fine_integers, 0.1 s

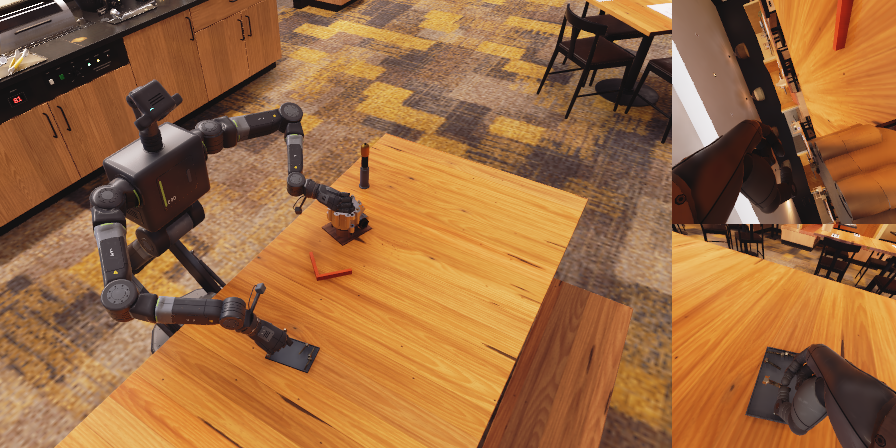R 607 -165 68, -15 41 -90, 99 3 -16, 0, tips 18 38 106, 19 54 107, 7 45 62, -10 43 56, -22 42 51. L 533 390 183, 56 76 -33, -82 56 -10, 7, tips 18 -31 106, 18 -63 108, 6 -43 73, -10 -40 64, -21 -39 58. Base. Camera 1263 -829 1383, -41 62 -67, 84 54 -2
60719,-16516,6785,-19248,-19146,-2593,0,1751,3781,10607,1892,5354,10723,684,4478,6247,-993,4299,5598,-2156,4178,5066,53313,38979,18321,-9695,16909,5544,742,1776,-3084,10617,1825,-6326,10792,642,-4326,7310,-979,-3983,6386,-2122,-3909,5777,0,0,0

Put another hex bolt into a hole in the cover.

58387,-13426,9484,-18902,-17551,-3086,44,1764,4166,10425,1931,4859,10419,684,4482,6241,-1006,4322,5578,-2116,4179,5059,53885,35000,18592,-10053,17326,4684,741,1782,-3099,10661,1832,-6320,10834,568,-4343,7405,-983,-4036,6477,-2103,-3913,5866,-2,-7,1
